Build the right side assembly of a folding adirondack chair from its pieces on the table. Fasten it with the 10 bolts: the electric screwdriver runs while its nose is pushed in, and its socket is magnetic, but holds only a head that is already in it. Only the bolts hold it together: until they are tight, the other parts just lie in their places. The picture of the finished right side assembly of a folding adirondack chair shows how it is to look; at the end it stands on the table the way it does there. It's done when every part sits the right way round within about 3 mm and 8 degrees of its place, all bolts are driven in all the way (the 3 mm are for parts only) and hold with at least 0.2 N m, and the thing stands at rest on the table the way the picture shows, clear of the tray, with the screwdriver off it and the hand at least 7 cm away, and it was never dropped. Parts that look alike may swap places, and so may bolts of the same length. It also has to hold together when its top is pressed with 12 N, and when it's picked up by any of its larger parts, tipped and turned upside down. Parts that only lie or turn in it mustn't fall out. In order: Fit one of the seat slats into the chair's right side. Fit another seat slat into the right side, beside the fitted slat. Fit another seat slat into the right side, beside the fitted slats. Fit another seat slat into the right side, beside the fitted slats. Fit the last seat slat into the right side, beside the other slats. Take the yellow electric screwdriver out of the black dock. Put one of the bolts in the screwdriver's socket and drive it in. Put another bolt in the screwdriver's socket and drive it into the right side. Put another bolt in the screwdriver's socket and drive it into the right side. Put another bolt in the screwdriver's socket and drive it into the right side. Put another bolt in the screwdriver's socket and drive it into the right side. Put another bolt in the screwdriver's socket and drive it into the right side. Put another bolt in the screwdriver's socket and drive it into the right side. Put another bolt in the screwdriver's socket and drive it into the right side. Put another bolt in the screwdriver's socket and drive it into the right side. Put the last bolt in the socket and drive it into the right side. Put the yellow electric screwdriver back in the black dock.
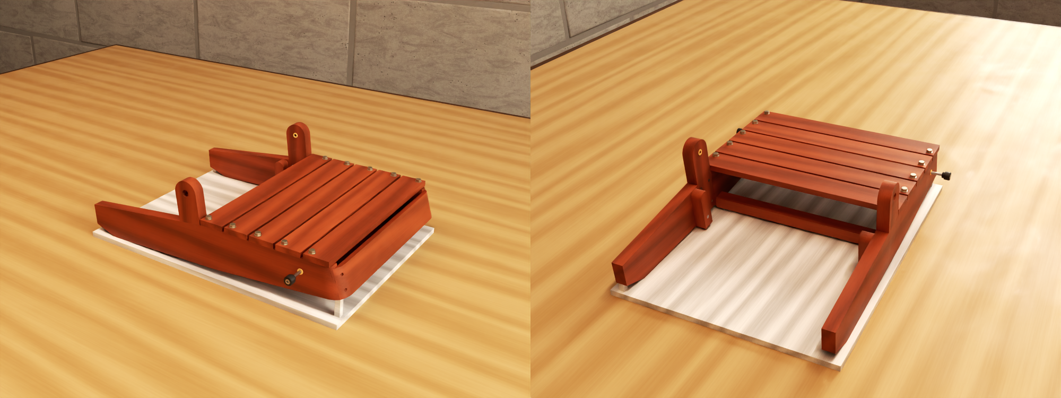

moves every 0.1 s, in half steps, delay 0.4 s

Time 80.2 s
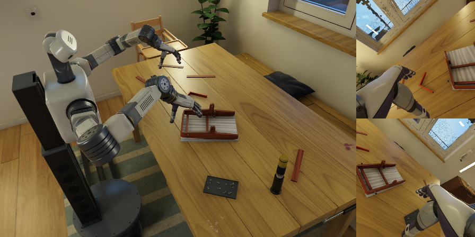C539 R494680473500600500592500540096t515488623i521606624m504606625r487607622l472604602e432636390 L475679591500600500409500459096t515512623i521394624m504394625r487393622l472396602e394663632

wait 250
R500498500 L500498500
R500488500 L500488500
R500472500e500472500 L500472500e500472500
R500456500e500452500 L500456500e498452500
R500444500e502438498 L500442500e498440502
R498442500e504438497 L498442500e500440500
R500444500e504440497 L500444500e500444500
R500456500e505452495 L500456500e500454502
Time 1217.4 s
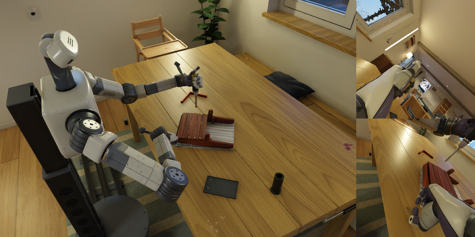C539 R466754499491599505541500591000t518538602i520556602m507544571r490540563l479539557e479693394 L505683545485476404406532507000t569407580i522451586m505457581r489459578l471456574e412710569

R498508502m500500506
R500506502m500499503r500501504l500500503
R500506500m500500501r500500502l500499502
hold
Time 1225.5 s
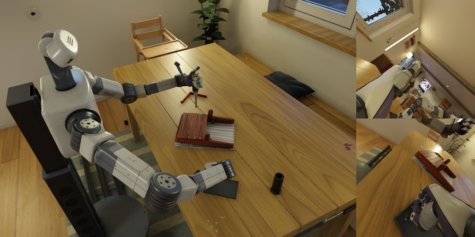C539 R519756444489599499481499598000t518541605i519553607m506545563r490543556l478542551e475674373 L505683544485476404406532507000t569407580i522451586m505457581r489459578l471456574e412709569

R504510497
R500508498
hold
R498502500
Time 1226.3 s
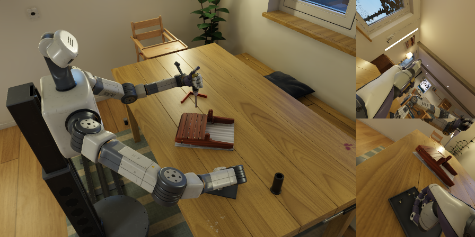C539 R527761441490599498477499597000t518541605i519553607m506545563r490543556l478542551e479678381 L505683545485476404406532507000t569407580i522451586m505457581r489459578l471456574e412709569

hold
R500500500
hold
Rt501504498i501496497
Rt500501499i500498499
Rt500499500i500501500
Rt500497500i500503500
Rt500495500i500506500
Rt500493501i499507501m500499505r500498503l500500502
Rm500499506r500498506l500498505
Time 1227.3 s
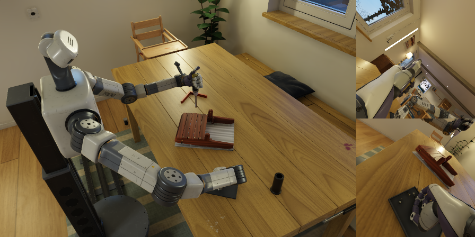C539 R527761441490599498477499597000t518541605i519553607m506545563r490543556l478542551e479678381 L505683545485476404406532507000t569407580i522451586m505457581r489459578l471456574e412709569

Rt499497501m500500506r500499505l500499503
Ri499501500m500500506r500500503l501498505
Rt499499500i499501500m500499505r500500502
Rt500499500m500499504r500500502
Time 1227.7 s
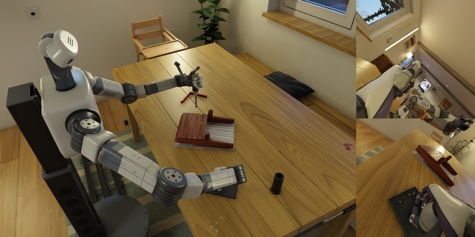C539 R527761441490599498477499597002t518535606i519560608m506544565r490541557l478542552e479678381 L505683545485476404406532507000t569407580i522451586m505457581r489459578l471456574e412709569

R500498500r500500502l500500502
R500494500r500500502
R500486500r500500502
R500478498t500495500i500505500r500500502
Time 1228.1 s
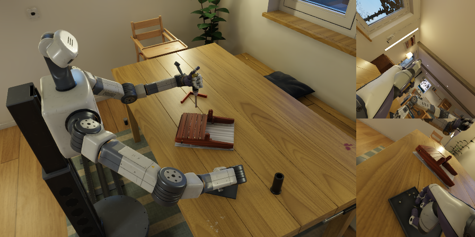C539 R527761441490599498477499597005t517533606i518562608m506544573r490541562l479539558e479678381 L505683545485476404406532507000t569407580i522451586m505457581r489459578l471456574e412709569

R502466500t499489501i499511500
R504458499t499491501r500499501
R506452501t499493501i499506500
R507454503t500498500
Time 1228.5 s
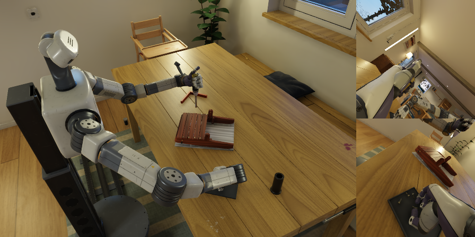C539 R527759441490599498477499597005t518532606i518562608m506543574r490541565l479539559e479677381 L505683545485476404406532507000t569407580i522451586m505457581r489459578l471456574e412709569

R507464503t500499499
R506474501
R504488499
hold
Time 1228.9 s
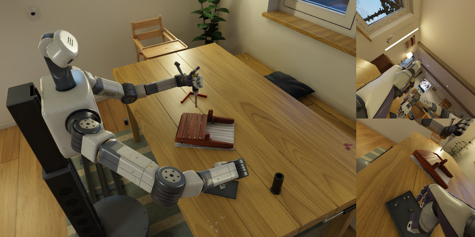C539 R528751441490599498477499597021t517522607i517573608m506543574r490540566l479539559e479674379 L505683545485476404406532507000t569407580i522451586m505457581r489459578l471456574e412709569

hold
hold
hold
hold
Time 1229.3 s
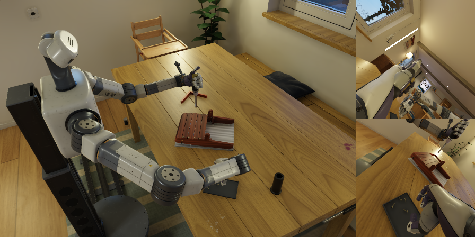C539 R529747442490599498477499597021t517522606i517573608m506543574r490540566l479539559e479672378 L505683545485476404406532507000t569407580i522451586m505457581r489459578l471456574e412709569

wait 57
R500498500500502500500 L497496492
R500498498500506500500 L491492483502502500500
R500498498500514500500e494490487 L482484465502504500500
R498498498500522500500 L472478444502506500500
R498498498502530500500 L462472421500508500500
R497500496502538502500 L454468406500510500500e468528489
R497500496502542502500 L452464397500512500500
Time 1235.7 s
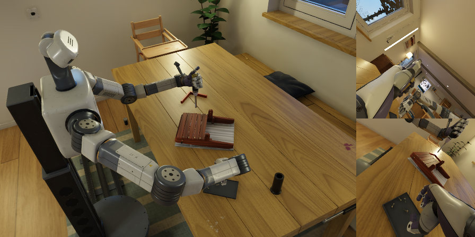C539 R529747442490599498479499598021t517522606i517573608m506543574r490540566l479539559e479672378 L505682543484476404406532507000t569407580i522451586m505457581r489459578l471456574e412710569

R497500496502542500500 L454462398502512498500
R496500499502540500500 L457462400502510498500
R496500499502540500500 L455462402502510500500e492514489
R496500499504542501500 L453460400500512500500
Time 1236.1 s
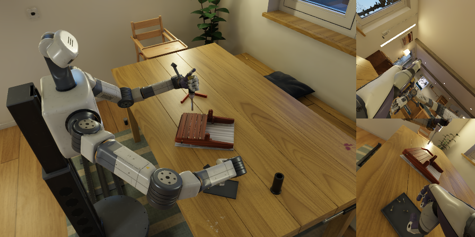C539 R529746441489599501498499600021t517522606i517573608m506543574r490540566l479539559e476670373 L498677529479476405406532512000t569407580i522451586m505457581r489459578l471456574e406716567

R497500496504542501500 L451460401500512500500
R497500496502542502500 L453460400500510500500e506504487
R498500498502542500500 L455464402502510500500
R496500499502542500500 L460468409502510500500
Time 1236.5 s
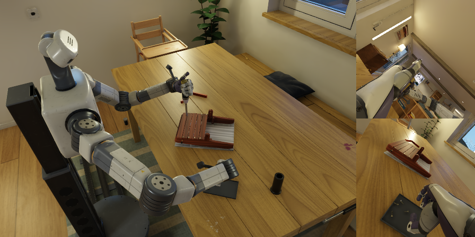C539 R528747441489599505526498597021t517522606i517573608m506543574r490540566l479539559e472668367 L488670509472476407408533520000t569407580i522451586m505457581r489459578l471456574e403720564

R496500499502542500500e492478489 L464470419502508500500
R497500496502542502500 L474476440500506500500
R498500498502542502500 L483482460
R496500499502542502500 L492490479502502500500
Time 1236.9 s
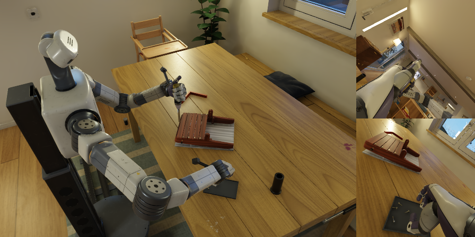C539 R528747441491599510553496585021t517522606i517573608m506543574r490540566l479539559e468666363 L479662489465476410409532527000t569407580i522451586m505457581r489459578l471456574e404721561

R496500501502542502500
R496500499502544502500
R498498498502544500500
R498498498502544500500
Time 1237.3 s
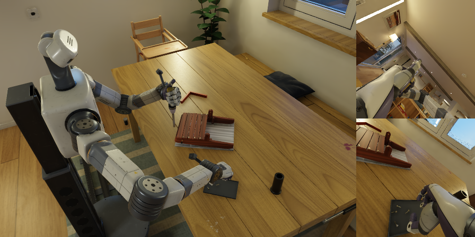C539 R527747441494599514575496566021t517522606i517573608m506543574r490540566l479539559e467662361 L473658476461476411410532531000t569407580i522451586m505457581r489459578l471456574e407721558

R500498498502542500500 L500498500500500498500
R498500500502542502500
R498500500502542502500
R496500501500542502500
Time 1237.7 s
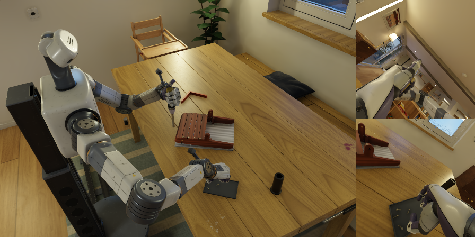C539 R526747441497599517591496542021t517522606i517573608m506543574r490540566l479539559e465665359 L473657476460476411411532531000t569407580i522451586m505457581r489459578l471456574e408720558

R496498499500542500500e515508516
R494500499502540500500
R496500499502540502500
R496502499502542502500
